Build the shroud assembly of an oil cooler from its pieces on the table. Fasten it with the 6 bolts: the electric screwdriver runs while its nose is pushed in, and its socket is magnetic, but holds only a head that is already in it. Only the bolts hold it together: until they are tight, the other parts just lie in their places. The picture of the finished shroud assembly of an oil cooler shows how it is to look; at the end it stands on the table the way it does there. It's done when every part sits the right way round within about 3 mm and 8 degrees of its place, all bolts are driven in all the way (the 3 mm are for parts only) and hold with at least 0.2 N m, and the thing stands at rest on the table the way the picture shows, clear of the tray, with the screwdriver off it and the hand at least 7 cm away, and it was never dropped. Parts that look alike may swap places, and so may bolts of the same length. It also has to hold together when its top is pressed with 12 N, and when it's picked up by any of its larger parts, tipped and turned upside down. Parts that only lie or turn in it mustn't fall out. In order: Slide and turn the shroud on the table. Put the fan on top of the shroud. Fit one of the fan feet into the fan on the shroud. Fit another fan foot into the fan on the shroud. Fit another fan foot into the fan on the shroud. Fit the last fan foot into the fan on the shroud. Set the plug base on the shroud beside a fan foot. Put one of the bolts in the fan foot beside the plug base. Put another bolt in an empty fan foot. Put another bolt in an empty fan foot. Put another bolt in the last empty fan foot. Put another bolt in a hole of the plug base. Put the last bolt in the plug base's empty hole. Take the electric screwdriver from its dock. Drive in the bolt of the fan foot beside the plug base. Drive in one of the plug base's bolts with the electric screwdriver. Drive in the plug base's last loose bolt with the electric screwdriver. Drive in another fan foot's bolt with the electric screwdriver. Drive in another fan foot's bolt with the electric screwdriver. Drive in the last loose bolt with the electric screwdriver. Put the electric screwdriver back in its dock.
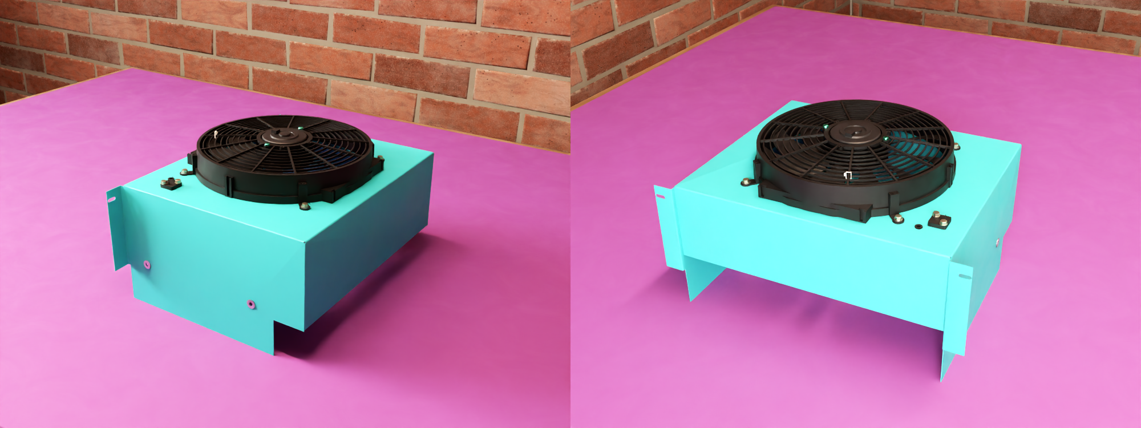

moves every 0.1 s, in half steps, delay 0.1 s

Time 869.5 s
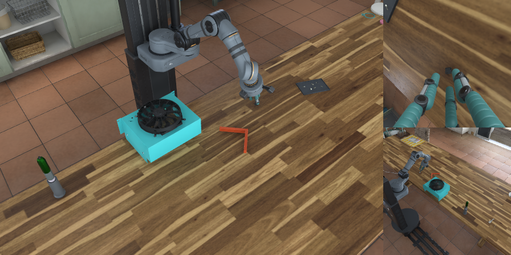C546 R562784569524588541526535410030e515686578

R496502497525550522500
R496500497525550522500
R497500495523548522500
R499500496523548522500
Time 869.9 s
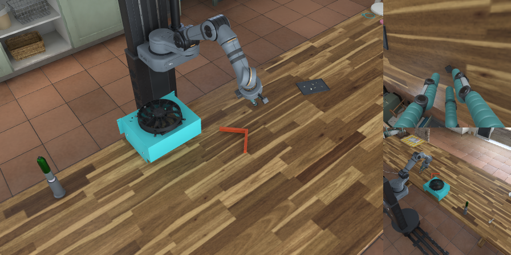C546 R561785568526584548484552416030e514690574

R498502498525550522500
R496502497525548522500
R496500497524546524500
R496498497526544528500
